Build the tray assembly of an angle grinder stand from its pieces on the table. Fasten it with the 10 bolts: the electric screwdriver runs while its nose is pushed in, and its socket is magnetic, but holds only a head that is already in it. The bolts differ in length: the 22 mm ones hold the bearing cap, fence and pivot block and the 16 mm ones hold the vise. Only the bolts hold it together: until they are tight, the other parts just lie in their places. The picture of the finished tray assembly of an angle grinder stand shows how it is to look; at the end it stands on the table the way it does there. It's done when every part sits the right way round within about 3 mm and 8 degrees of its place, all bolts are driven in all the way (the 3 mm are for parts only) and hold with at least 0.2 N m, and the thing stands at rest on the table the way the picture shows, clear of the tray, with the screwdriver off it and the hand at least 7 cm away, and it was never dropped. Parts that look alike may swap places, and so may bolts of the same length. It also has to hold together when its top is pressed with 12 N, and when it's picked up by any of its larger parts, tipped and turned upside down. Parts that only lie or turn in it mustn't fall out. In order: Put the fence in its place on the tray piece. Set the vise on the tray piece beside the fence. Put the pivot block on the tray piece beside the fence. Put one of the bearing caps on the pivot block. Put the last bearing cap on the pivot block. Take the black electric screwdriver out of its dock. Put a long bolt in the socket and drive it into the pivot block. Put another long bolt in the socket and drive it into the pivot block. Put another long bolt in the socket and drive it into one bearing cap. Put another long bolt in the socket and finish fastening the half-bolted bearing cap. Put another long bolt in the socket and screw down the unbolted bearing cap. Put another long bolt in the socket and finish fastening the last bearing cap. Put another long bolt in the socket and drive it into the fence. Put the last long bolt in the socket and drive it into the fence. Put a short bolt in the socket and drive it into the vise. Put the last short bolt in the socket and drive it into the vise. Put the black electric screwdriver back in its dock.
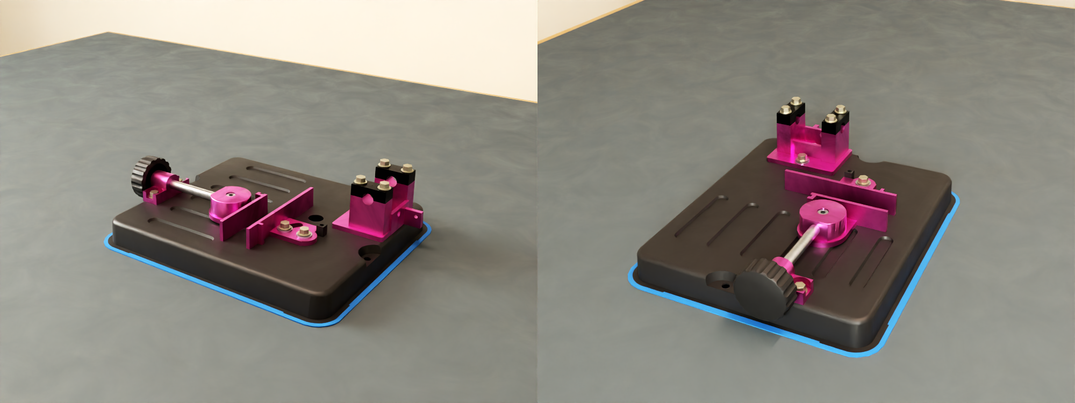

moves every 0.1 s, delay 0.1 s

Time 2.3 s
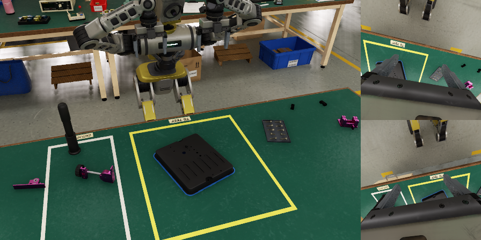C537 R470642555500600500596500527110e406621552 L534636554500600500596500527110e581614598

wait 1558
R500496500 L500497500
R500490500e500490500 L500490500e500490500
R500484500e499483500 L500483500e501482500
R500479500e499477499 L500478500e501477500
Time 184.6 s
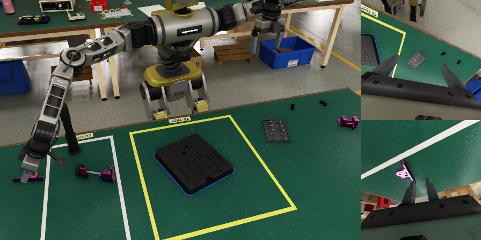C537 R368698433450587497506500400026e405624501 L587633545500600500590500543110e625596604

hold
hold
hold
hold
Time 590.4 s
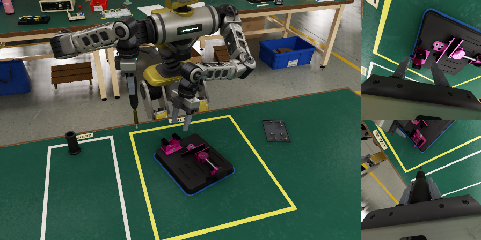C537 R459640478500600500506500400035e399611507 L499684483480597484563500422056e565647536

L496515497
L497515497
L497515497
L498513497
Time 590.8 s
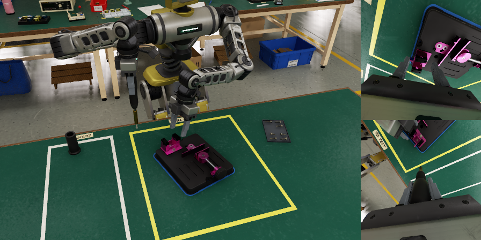C537 R459640478500600500506500400035e399611507 L497691482480597484563500422056e562649537

L498510498
L498507499
L499505500
hold
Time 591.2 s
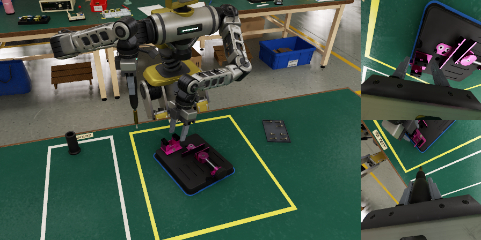C537 R459640478500600500506500400035e399611507 L496694481480597484563500422056e561650538

L500500500
L500499500500500500460
L500500500500500500460
L500500500500500500463
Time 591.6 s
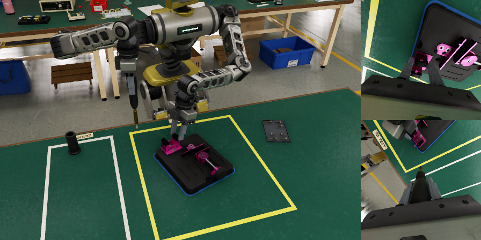C537 R459640478500600500506500400035e399611507 L496694481480597484563500422033e561650538

hold
hold
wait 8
L500497500
L501493500
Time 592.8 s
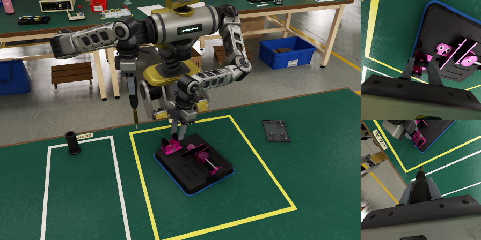C537 R459640478500600500506500400035e399611507 L497694481480597484563500422033e561650537

L500488499500501500500
L499485499500503500500
L497488499500505500500
L498495498500507500500
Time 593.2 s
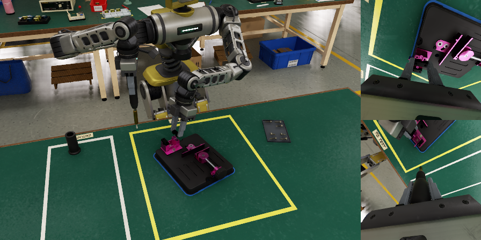C537 R459640478500600500506500400035e399611507 L496689481480597485560500420033e561647536

L499500499500506500500
L499500500
hold
hold
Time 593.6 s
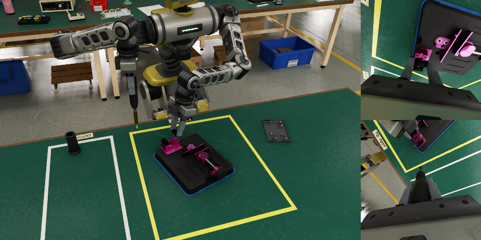C537 R459640478500600500506500400035e399611507 L496689481479597486555500417033e560647536

hold
hold
hold
hold
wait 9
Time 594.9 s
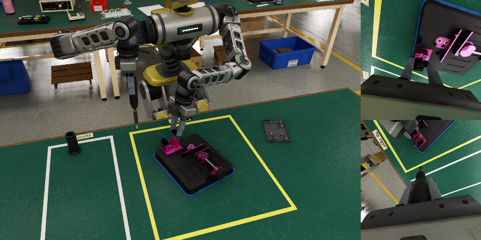C537 R459640478500600500506500400035e399611507 L496689481479597486555500417033e560647536

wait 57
L500501500
L500505500
L500509500
L501510500
L501509500
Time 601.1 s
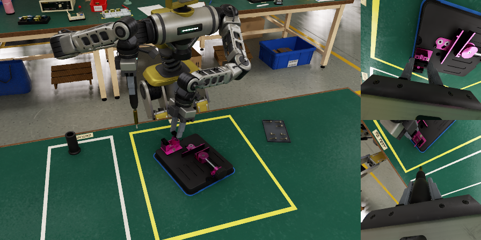C537 R459640478500600500506500400035e399611507 L496692481479597486555500417033e560648537

L500508500
L500506500
L500503500
L500502500
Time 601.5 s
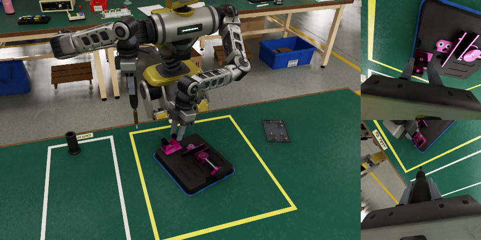C537 R459640478500600500506500400035e399611507 L496694480479597486555500417033e560649537

hold
hold
hold
hold
hold
hold
hold
L499501501
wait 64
R501499500 L500501500500500499514
R508501501 L500501500500500499511
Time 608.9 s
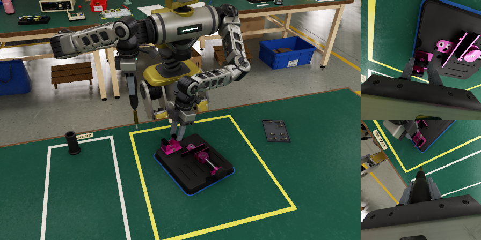C537 R459640478500600500506500400035e399611507 L496694481479597486555500417033e560649537

R516502502 L500500500500500500500
R526503504 L501495501
R533504506 L503491502e506494498
R539505507 L509488504500501500500
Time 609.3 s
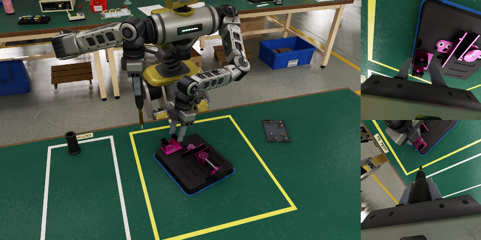C537 R468641479500600500506500400035e405609501 L496693481479597486555500417044e561648537

R542506507 L516487507500502499500
R542506507 L527490510500504498500
R538506506 L536494512501506497500
R530507505 L544500513501508497500
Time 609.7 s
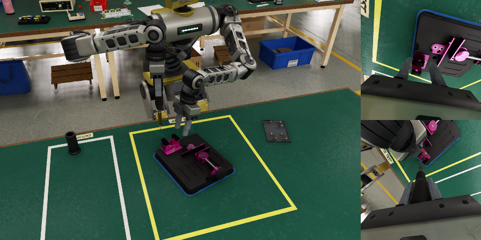C537 R485644482500600500506500400035e418607492 L505689484481597487552499414044e571648538

R522508503 L548504514500509496468
R512508502e509498496 L550507516501509496500
R504506501 L549507517501509496500
R500503500 L549506517501509496500
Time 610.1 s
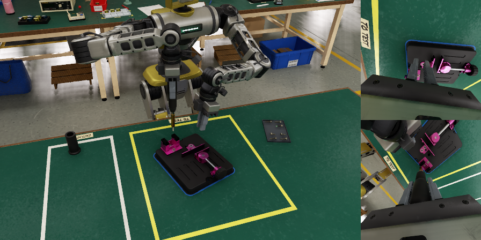C537 R494648483500600500506500400035e423607490 L526690490484598490540497408012e588649546

L548505516501509496500
L549504515501508496500
L549504515501508497500
L549504516501509497500
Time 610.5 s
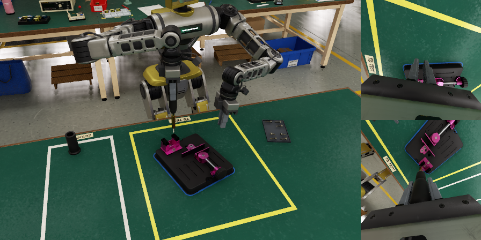C537 R493649483500600500506500400035e423607490 L547693497489599492528496404012e602648556

L549504516501509496500
L548504516502509496500
L549504515502509497500
L550504515502509497500
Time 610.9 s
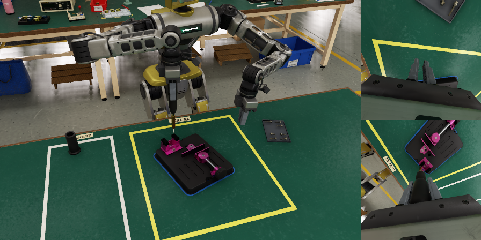C537 R493649483500600500506500400035e423607490 L568694503493600495514496401012e613646568

L550505516501509497500e519489526
L549506516501509497500
L548505517502509497500
L546504517502508497500
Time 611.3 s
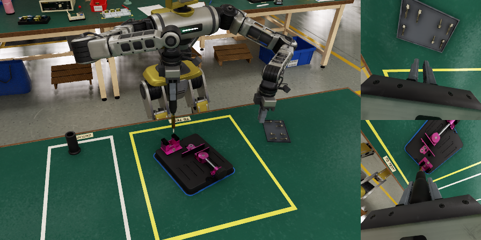C537 R493649483500600500506500400035e423607490 L590696510497600498500498400012e620642579

L542503515501507497500
L533503511501506497500
L523503507501504498500
L512502503
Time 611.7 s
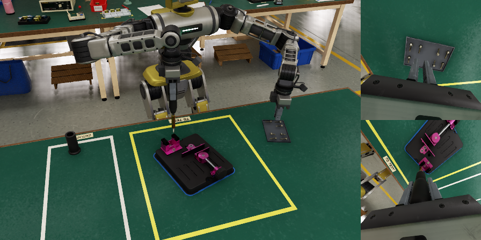C537 R493649483500600500506500400035e423607490 L606698516500600500490500401012e623640586

hold
hold
hold
hold
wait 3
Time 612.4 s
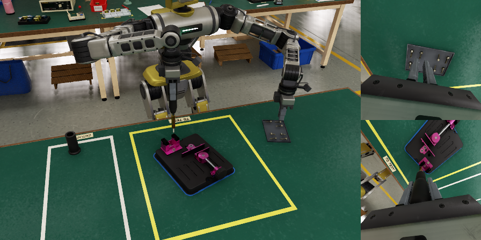C537 R493649483500600500506500400035e423607490 L608698516501600500489500401012e623640586

hold
hold
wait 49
R500499501
R500500501
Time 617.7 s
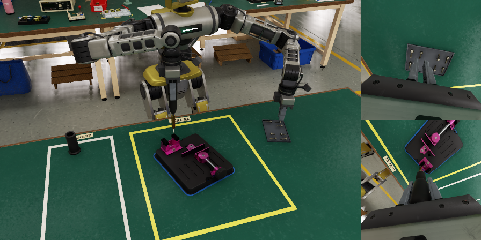C537 R493649483500600500506500400035e423607490 L608698516501600500489500401012e623640586

R500502501
R500504500
R500505500
R500505500
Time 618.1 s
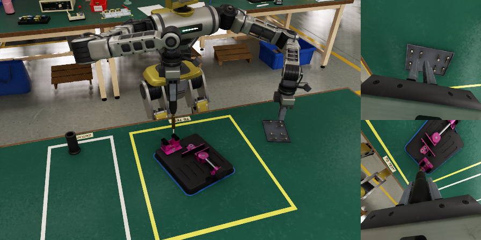C537 R493650483500600500506500400035e423608490 L608698516501600500489500401012e623640586

R500505501
R500504501
R500502500
R500501500
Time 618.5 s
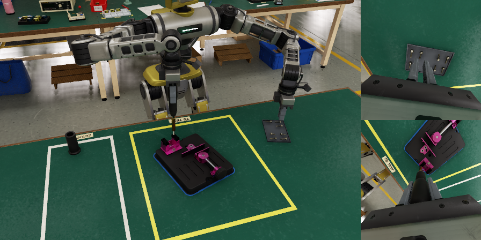C537 R493652483500600500506500400035e422609490 L608698516501600500489500401012e623640586

hold
R500500500
hold
hold
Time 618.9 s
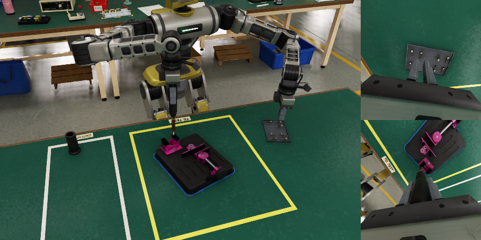C537 R493653483500600500506500400035e422609490 L608698516501600500489500401012e623640586

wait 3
R500500500
R501501500
R501503500
R500503500
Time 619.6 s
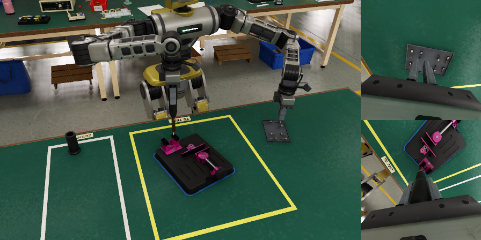C537 R494654483500600500506500400035e423609489 L608698516501600500489500401012e623640586

R500502500
R500501500
R500501500
R500501500
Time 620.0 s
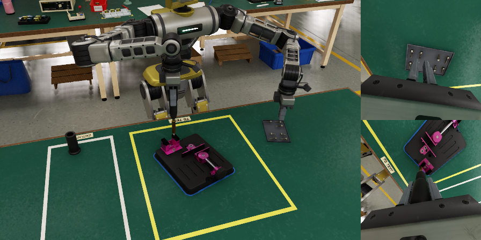C537 R494655483500600500506500400035e422610489 L608698516501600500489500401012e623640586

hold
hold
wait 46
L500501501
R500501500 L500506501500501500500
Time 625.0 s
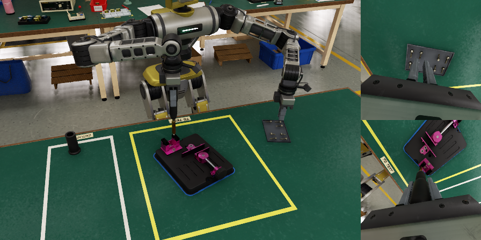C537 R494655483500600500506500400035e422610489 L608698516501600500489500401012e623640586

R500503501 L499511501
R500504501 L499515501
R500505500 L499518501
R500506500 L499518500
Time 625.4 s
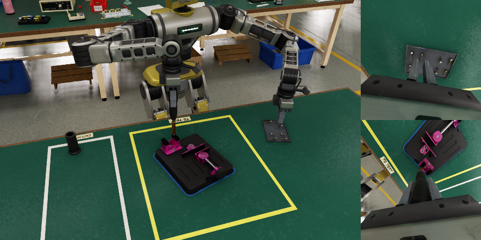C537 R494656483500600500506500400035e422610489 L608704516501600500489500401012e623642586

R500506500 L500516500
L500511500
R499505500 L499507499
L499505499
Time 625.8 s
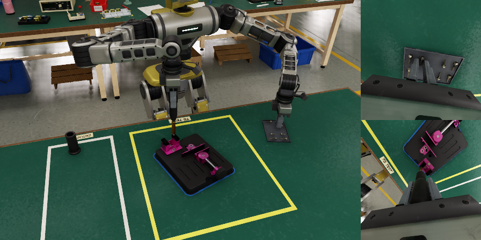C537 R494657483500600500506500400035e422611489 L608710516501600500488500401012e622644586

R500505500
hold
L501501500500500500488
R500505500
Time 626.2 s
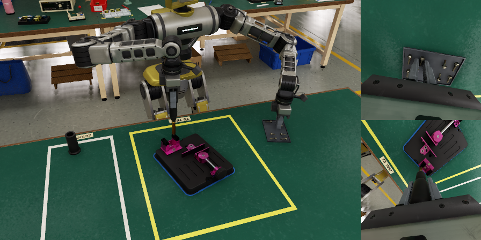C537 R494657483500600500506500400035e422611489 L607710516501600500488500401003e622645586

hold
R500505500
hold
hold
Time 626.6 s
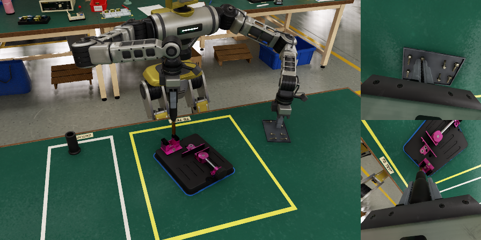C537 R494657483500600500506500400035e422611489 L608710516501600500488500401004e622645586

hold
R500505500
hold
hold
